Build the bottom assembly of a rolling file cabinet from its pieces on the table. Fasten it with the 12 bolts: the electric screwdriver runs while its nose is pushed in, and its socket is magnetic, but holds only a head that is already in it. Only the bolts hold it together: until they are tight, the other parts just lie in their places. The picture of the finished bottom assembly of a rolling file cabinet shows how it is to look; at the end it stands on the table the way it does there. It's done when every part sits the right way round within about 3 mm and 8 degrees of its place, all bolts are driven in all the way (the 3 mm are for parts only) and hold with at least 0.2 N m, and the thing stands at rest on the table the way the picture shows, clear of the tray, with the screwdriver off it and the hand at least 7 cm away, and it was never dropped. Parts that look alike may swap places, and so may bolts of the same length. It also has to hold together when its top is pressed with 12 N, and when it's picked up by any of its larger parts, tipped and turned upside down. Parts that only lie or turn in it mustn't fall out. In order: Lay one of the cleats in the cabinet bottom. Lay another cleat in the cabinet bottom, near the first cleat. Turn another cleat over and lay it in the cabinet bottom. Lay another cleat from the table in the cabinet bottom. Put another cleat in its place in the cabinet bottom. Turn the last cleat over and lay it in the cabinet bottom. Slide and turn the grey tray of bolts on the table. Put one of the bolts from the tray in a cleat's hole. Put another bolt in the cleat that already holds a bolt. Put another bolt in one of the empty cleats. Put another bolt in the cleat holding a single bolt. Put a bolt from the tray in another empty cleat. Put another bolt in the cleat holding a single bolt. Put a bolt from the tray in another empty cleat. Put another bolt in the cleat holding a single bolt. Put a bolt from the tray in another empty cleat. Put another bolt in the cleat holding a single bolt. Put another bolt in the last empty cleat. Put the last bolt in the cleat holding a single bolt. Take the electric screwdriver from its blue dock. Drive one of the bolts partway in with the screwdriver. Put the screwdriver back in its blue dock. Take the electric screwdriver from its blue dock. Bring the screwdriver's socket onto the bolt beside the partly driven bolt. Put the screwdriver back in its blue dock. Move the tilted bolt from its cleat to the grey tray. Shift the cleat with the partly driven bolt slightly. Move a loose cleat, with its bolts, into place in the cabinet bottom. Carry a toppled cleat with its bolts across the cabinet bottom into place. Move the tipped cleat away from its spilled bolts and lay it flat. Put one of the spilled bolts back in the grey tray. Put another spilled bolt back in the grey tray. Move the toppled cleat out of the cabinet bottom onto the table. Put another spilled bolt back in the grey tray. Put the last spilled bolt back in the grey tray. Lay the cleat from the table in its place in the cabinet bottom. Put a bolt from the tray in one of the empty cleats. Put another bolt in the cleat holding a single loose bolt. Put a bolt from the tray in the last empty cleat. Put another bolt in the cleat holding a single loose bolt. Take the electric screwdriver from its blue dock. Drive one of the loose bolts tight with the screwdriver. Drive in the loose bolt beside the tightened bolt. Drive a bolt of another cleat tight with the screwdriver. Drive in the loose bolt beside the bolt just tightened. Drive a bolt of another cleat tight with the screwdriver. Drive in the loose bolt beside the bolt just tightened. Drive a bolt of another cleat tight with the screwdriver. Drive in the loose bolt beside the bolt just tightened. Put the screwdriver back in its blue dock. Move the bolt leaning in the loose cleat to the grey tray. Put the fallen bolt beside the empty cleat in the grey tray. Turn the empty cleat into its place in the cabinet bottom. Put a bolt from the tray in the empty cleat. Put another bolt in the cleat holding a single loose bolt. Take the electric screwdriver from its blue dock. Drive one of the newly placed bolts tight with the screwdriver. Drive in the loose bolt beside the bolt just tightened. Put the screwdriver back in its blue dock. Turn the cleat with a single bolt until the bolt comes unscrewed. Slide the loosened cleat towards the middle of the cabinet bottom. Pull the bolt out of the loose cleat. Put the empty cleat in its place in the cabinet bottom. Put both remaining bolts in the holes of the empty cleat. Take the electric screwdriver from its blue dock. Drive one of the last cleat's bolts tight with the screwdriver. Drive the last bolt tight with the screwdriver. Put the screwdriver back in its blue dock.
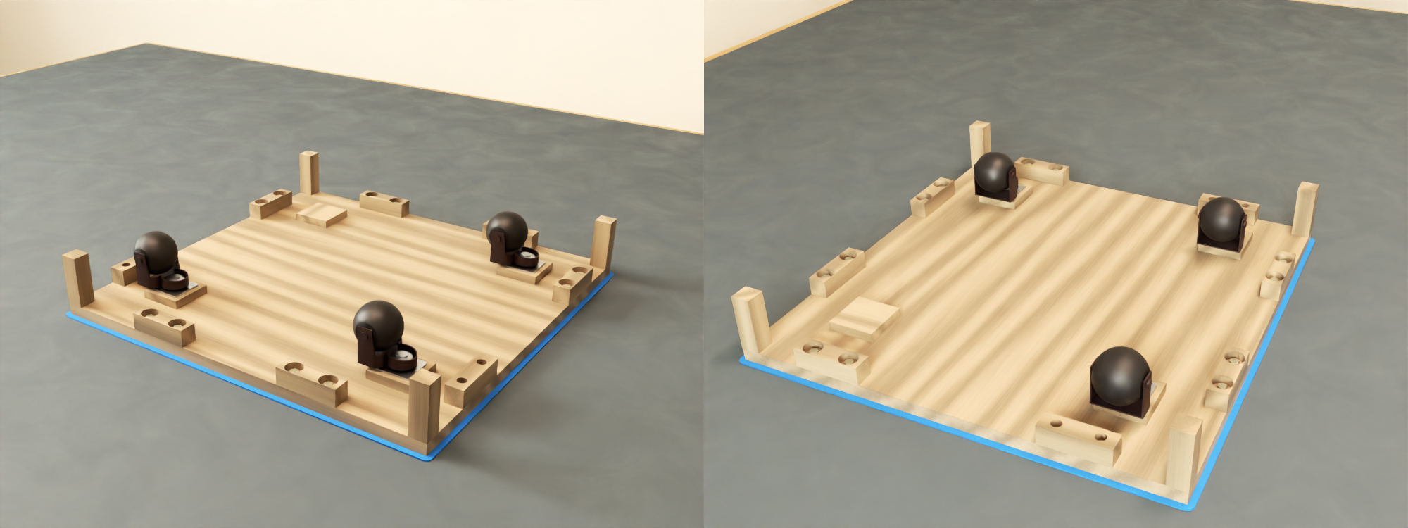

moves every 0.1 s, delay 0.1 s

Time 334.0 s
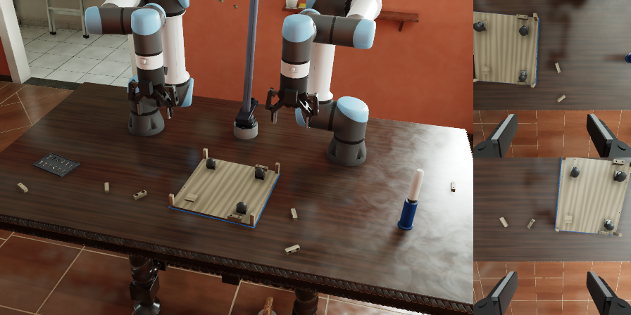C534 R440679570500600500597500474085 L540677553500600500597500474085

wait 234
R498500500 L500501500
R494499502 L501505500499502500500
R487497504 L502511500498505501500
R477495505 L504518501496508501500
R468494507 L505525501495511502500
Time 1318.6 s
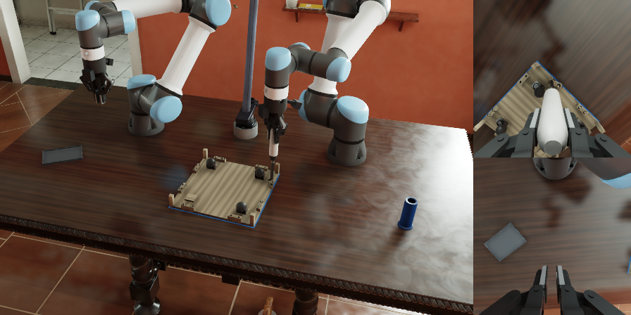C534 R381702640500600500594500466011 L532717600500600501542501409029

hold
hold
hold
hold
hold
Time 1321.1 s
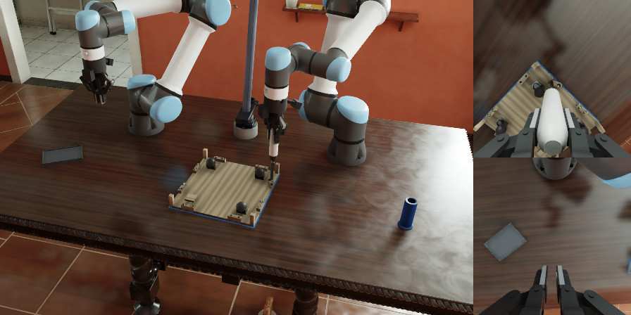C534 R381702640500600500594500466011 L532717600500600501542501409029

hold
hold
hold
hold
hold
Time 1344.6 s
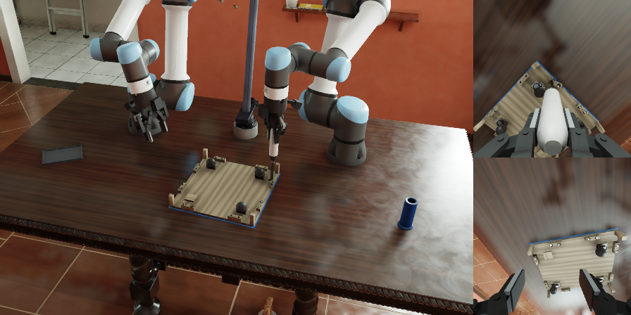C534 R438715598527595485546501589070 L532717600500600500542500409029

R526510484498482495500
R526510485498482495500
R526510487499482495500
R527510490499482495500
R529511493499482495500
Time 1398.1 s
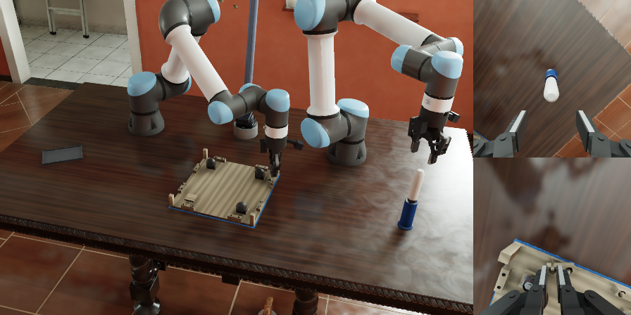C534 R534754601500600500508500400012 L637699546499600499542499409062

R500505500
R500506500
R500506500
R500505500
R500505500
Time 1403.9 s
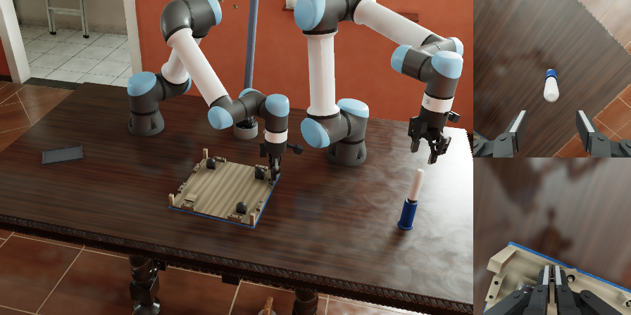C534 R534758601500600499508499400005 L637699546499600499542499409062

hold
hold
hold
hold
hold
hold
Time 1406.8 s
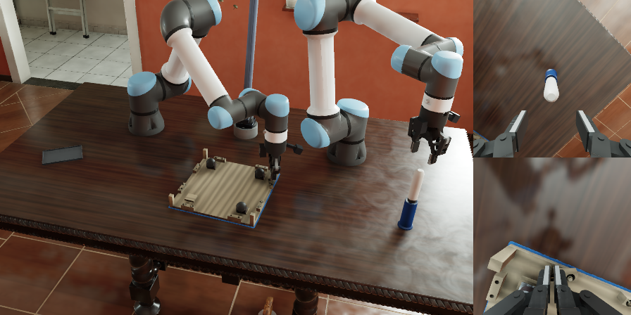C534 R534758601500600500508500400004 L637699546499600499542499409062

hold
hold
hold
hold
hold
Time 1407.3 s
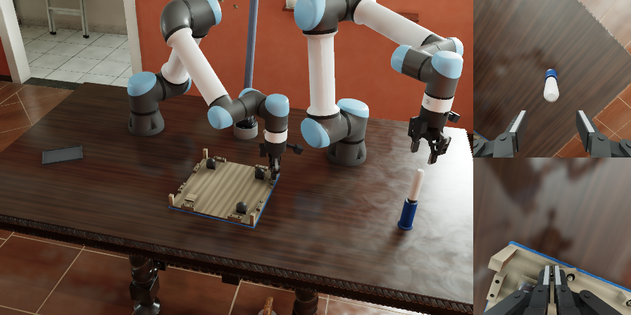C534 R534758601500600500508500400003 L637699546499600499542499409062

hold
hold
hold
hold
hold
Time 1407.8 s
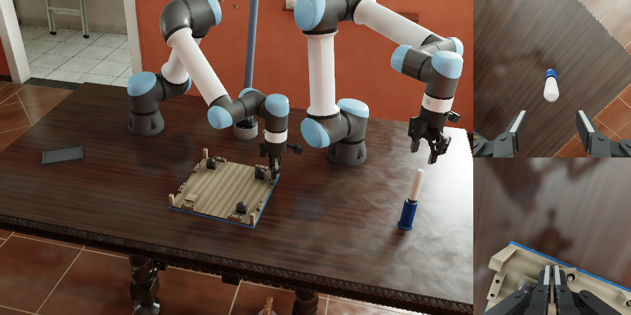C534 R534758601500600500508500400003 L637699546499600499542499409062

hold
R500501500
hold
hold
hold
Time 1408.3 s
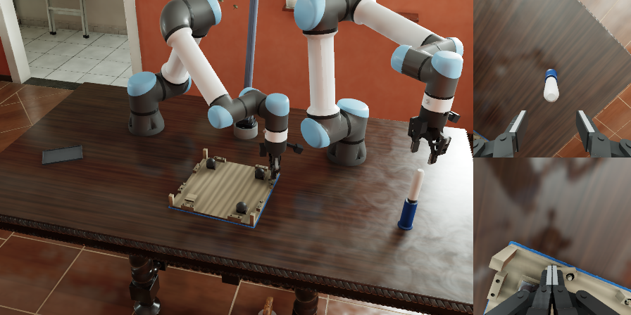C534 R534757601500600500508500400000 L637699546499600499542499409062

hold
hold
hold
hold
hold
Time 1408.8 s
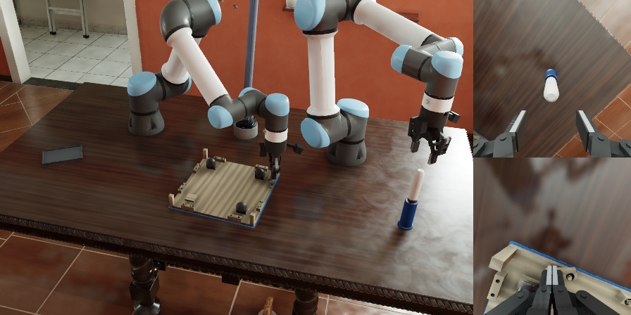C534 R534757601500600500508500400000 L637699546499600499542499409062

hold
hold
hold
hold
hold
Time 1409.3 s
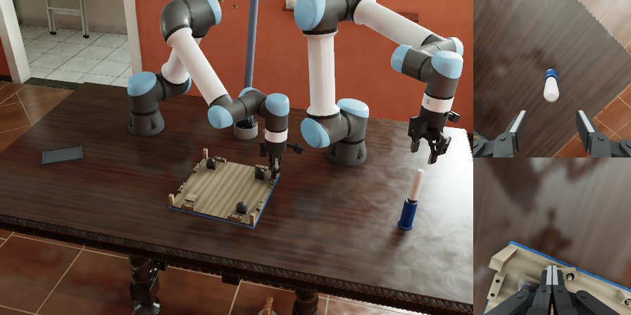C534 R534757601500600500508500400000 L637699546499600499542499409062

hold
hold
hold
hold
hold
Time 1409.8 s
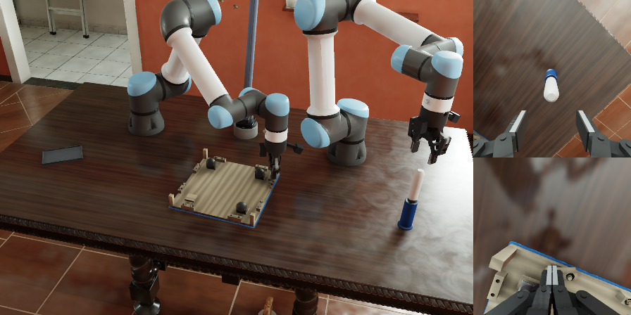C534 R534757601500600500508500400000 L637699546499600499542499409062

hold
hold
hold
hold
hold
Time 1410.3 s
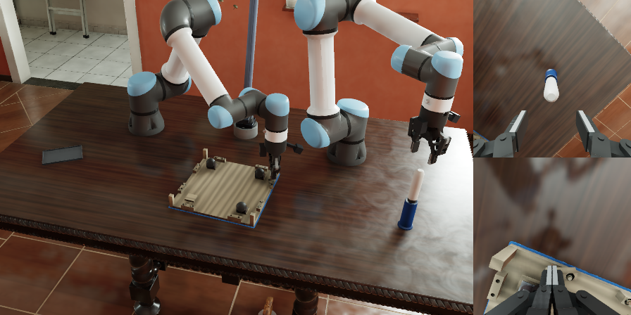C534 R534757601500600500508500400000 L637699546499600499542499409062

hold
hold
hold
hold
hold
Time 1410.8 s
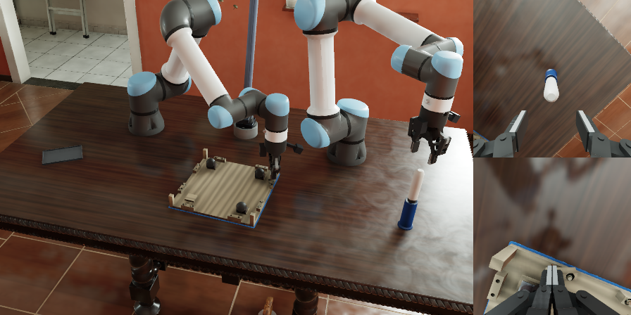C534 R534757601500600500508500400000 L637699546499600499542499409062

hold
hold
hold
hold
hold
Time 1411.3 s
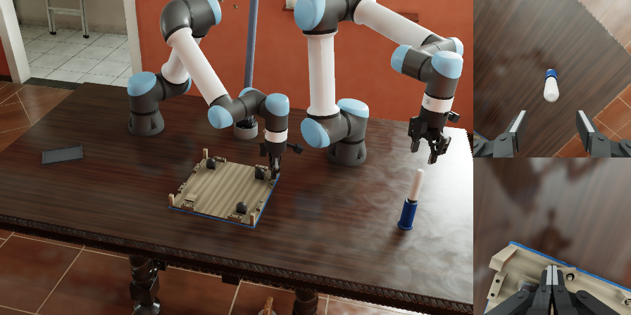C534 R534757601500600500508500400000 L637699546499600499542499409062

hold
hold
hold
hold
hold
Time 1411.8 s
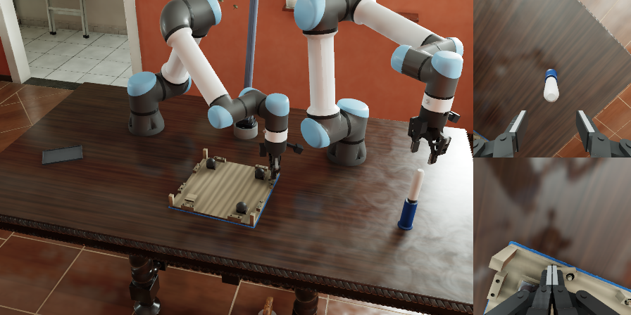C534 R534757601500600500508500400000 L637699546499600499542499409062

hold
hold
hold
hold
hold
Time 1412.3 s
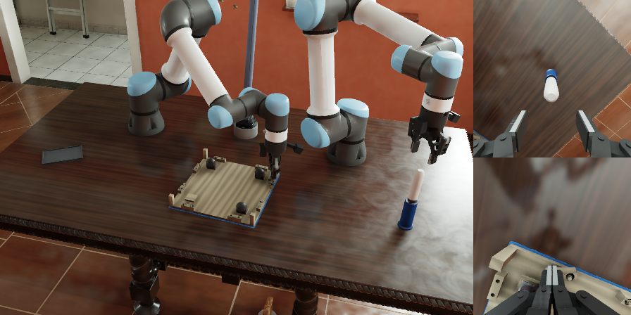C534 R534757601500600500508500400000 L637699546499600499542499409062

hold
hold
hold
hold
hold
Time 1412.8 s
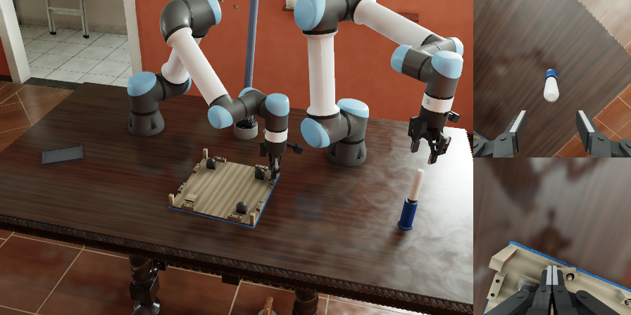C534 R534757601500600500508500400000 L637699546499600499542499409062

hold
hold
hold
hold
hold
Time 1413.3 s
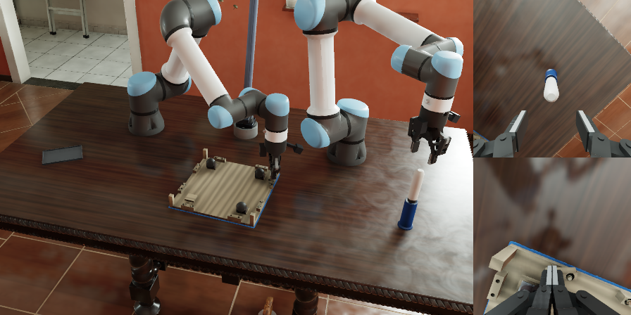C534 R534757601500600500508500400000 L637699546499600499542499409062

hold
hold
hold
hold
hold
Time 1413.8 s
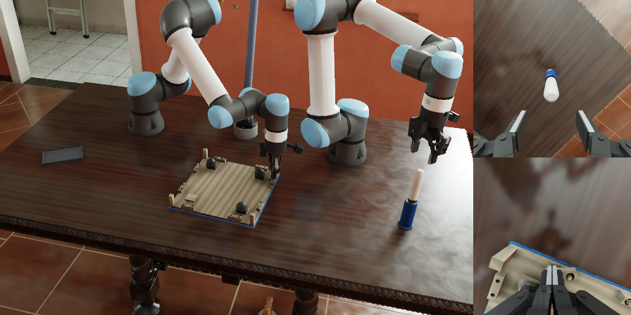C534 R534757601500600500508500400000 L637699546499600499542499409062

hold
hold
hold
hold
hold
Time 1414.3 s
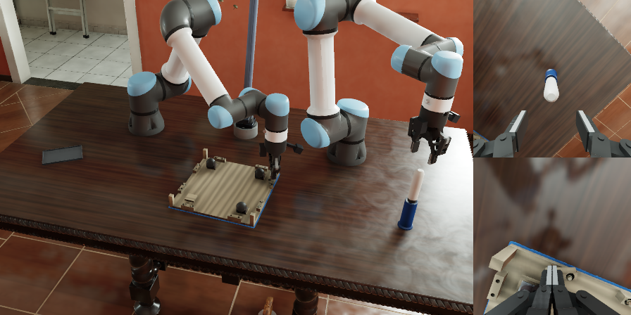C534 R534757601500600500508500400000 L637699546499600499542499409062

hold
hold
hold
hold
hold
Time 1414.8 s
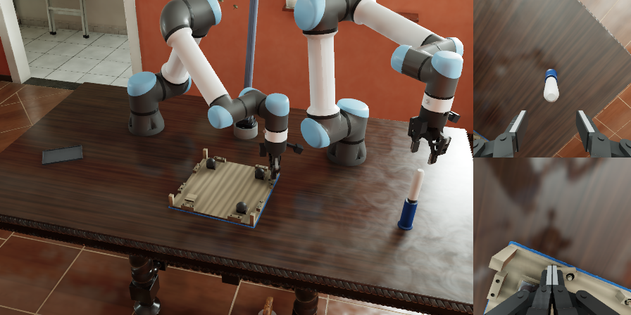C534 R534757601500600500508500400000 L637699546499600499542499409062

hold
hold
hold
hold
hold
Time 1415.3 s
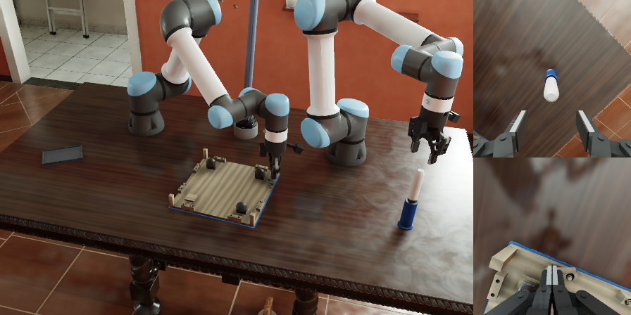C534 R534757601500600500508500400000 L637699546499600499542499409062

hold
hold
hold
hold
hold
hold
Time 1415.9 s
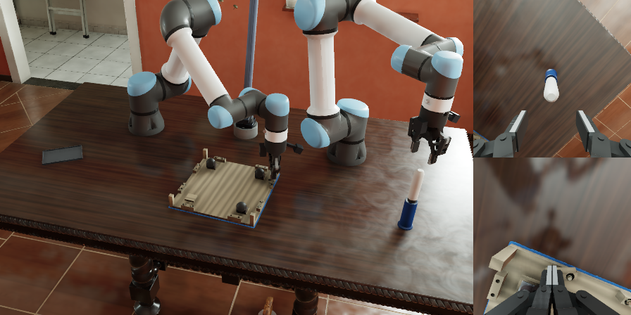C534 R534757601500600500508500400000 L637699546499600499542499409062

hold
hold
hold
hold
hold
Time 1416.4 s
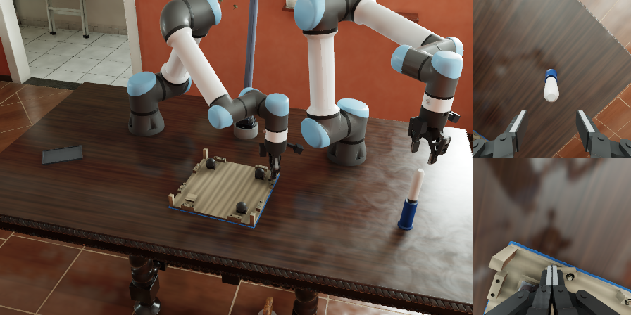C534 R534757601500600500508500400000 L637699546499600499542499409062

hold
hold
hold
hold
hold
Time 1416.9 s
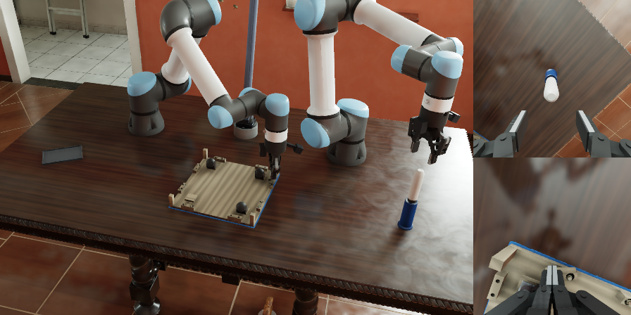C534 R534757601500600500508500400000 L637699546499600499542499409062

hold
hold
hold
hold
hold
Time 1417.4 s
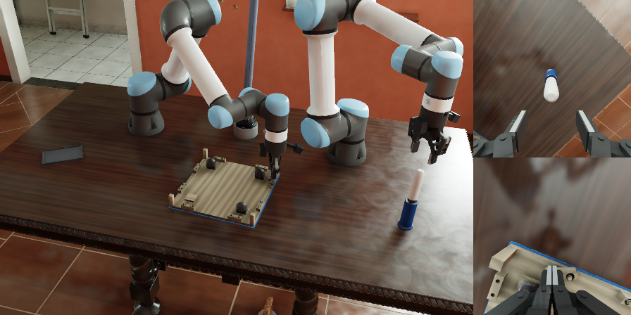C534 R534757601500600500508500400000 L637699546499600499542499409062

hold
hold
R500499500
R500498500500500500526
R500496500
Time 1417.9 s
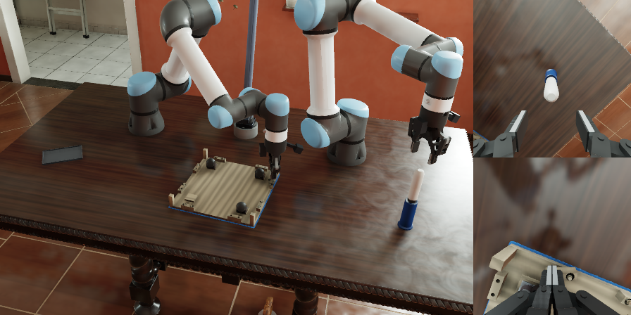C534 R534757601500600500508500400000 L637699546499600499542499409062

R499494500
R499494500
R500495500
hold
hold
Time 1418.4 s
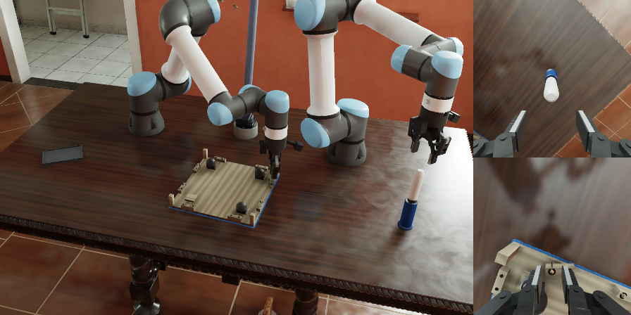C534 R534754601500600500508500400026 L637699546499600499542499409062

R500500500
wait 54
R500498500
R500496500
R500492500
R500488500
R500486499500499500504
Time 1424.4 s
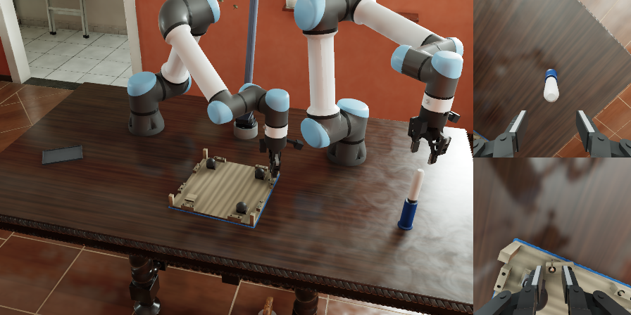C534 R534752601500600500508500400026 L637699546499600499542499409062

R500487500500496500500
R500490500500492500500
R500494500500488500500
R499498499500484500500
R499499499500482500500
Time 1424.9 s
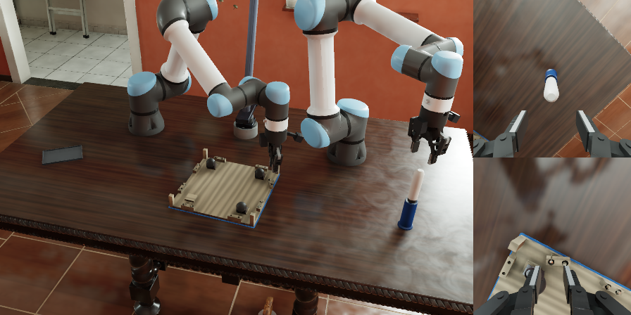C534 R534747601500600499522499402030 L637699546499600499542499409062

R499500499500482500500
R500500499500482500500
R500500499500481500500
R499500499500481500500
R499500499500482500500
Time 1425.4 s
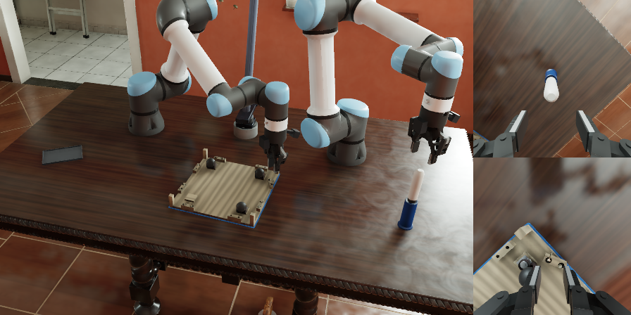C534 R534746600501600499554499416030 L637699546499600499542499409062

R500500500500482500500
R500500500500481501500
R499500499500481501500
R499500499500482500500
R499500499500482500500
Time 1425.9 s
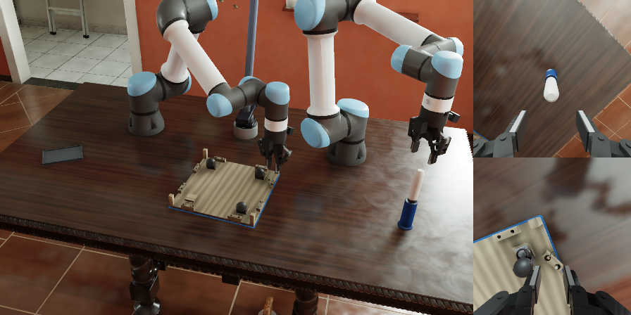C534 R533746600500600499580500440030 L637699546499600499542499409062

R500500499500482500500
R499500499500482500500
R499500499500481500500
R500500499500481500500
R500501499500482500500
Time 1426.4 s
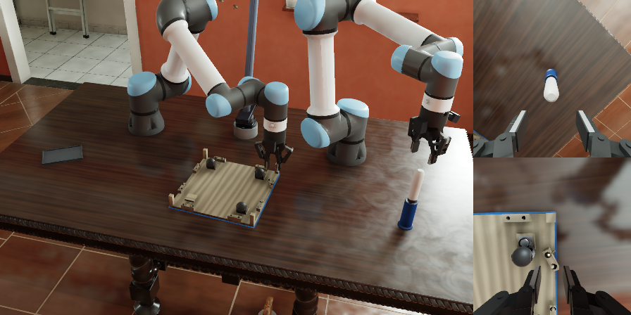C534 R533746599500600499596500471030 L637699546499600499542499409062

R499501500500482500500
R499501500500482500500
R500502499500484500500
R500505499500488500500
R499509500500492500500
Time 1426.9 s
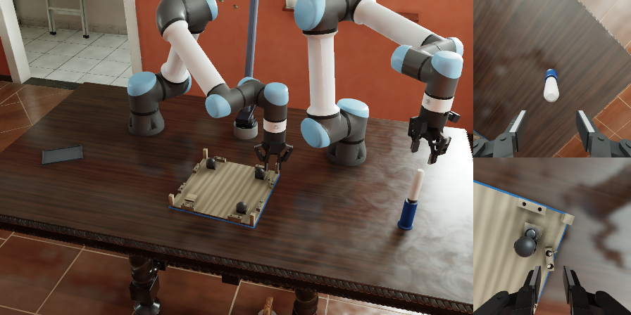C534 R533747599500600499600500503030 L637699546499600499542499409062

R499512501500495500500
R500514500
R501512500
R500509500
R500504500
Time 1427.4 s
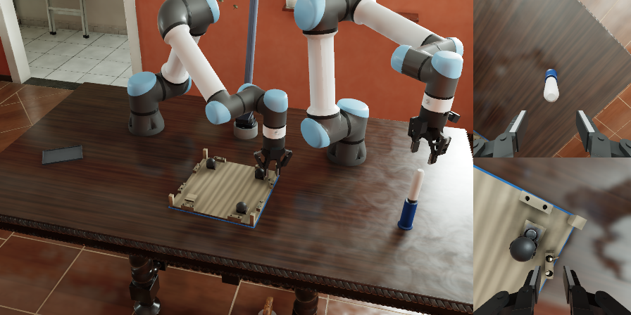C534 R533754599500600500600500509030 L637699546499600499542499409062

R500502500
hold
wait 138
L499500500
L495500500
L490499500
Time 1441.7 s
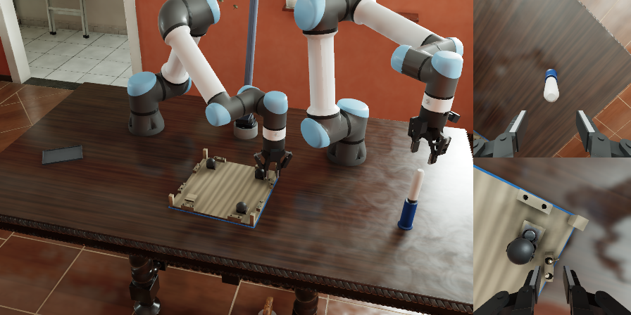C534 R533754599500600499600500509030 L637699546499600499542499409062

L482499500
L474499500
L467498501
L462498501501500500500
L459498501
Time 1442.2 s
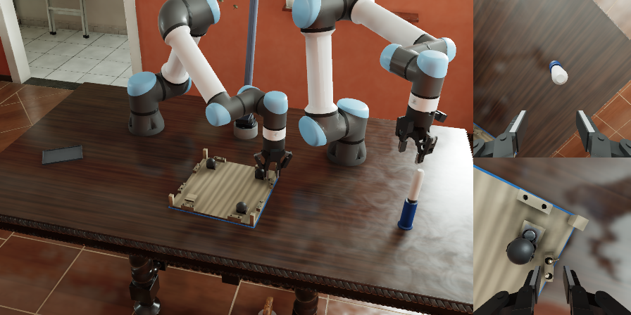C534 R533754599500600499600500509030 L623698546500600499542499409062

L459499500
L460498501
L463498501
L467497501
L473498501
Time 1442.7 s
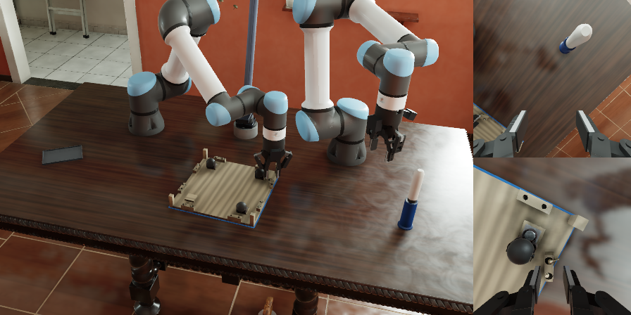C534 R533754599500600499600500509030 L602697547500600500542500409062

L481499501
L489500500501500500500
L495500500
hold
hold
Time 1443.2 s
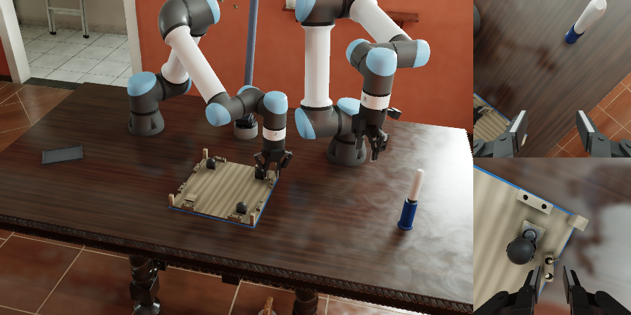C534 R533754599500600499600500509030 L595697547501600501542500409062

hold
L500500500
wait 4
R500500500500500501494
R500501500500500504500
R502501500499501507500
R503502500499501511500
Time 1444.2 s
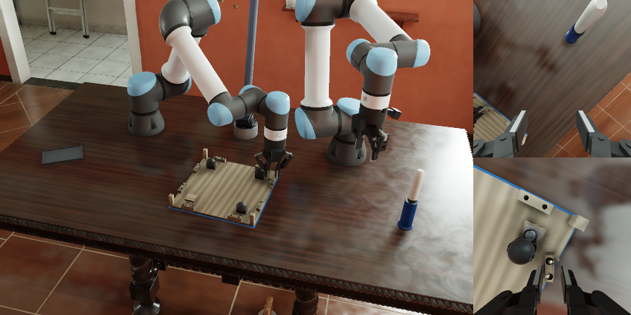C534 R533755599495600499599505509024 L595697547500600501542501409062

R503502501499500515500
R504502501498500517500
R504502501498501518500
R504503501498501518500
R504502501498500518500
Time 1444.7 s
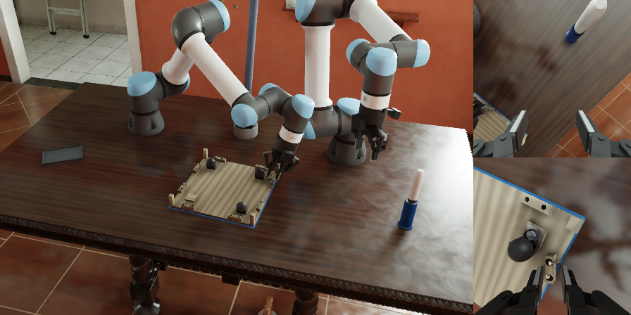C534 R535756600465594497593535507024 L595697547501600501542501409062

R504502501499500517500
R504502501499501515500
R502501500499501511500
R501500500500500506500
R500501500500500503500
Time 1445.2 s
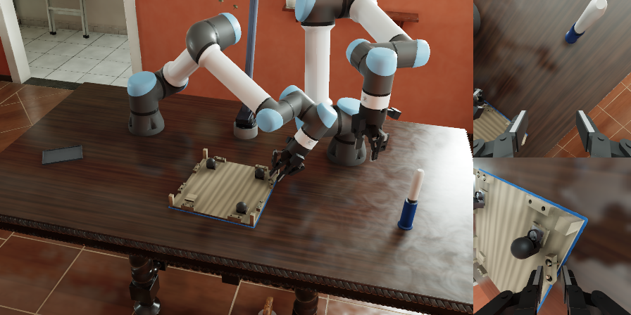C534 R537756600445584496583555506024 L595697547501600501542501409062

R500500500
hold
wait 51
R500501500
R499503500
R498505499
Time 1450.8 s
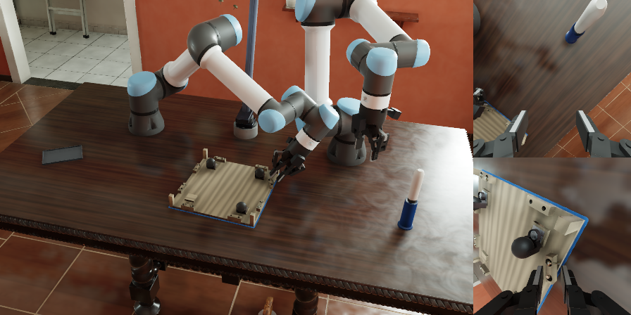C534 R537757600444583496583556506024 L595697547500600501542501409062

R498505499
R498504500
R498504500
R498503500
R498503500
